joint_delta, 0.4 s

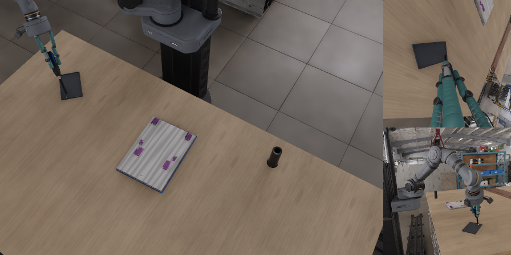R joints 61 -14 44 88 15 78 95, 508 -298 134, 29 51 -81, 0 85 53, 30. Torso joints 700. Base. Camera 1206 814 1475, -46 -27 -84, -52 85 2

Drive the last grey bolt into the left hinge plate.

R585538617543649546288479 B500500500
